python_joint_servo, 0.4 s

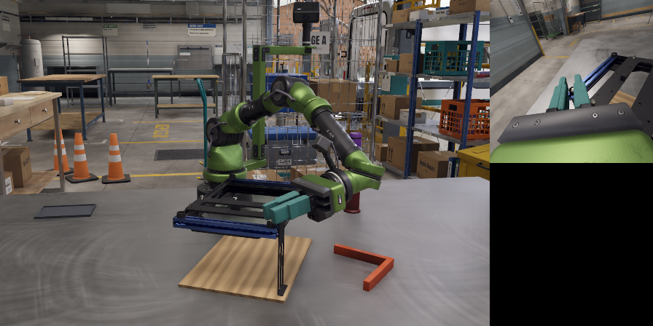R joints 16 60 -10 62 -102 97 -89, 438 -402 165, -38 -90 -19, -92 39 0, 15. Camera 859 -1052 431, -58 78 -22, 80 60 0
arm.servo_j([0.283, 1.055, -0.181, 1.080, -1.775, 1.700, -1.550])
arm.gripper.move(0.015)

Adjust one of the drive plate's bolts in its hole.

arm.servo_j([0.283, 1.028, -0.181, 1.086, -1.765, 1.698, -1.576])
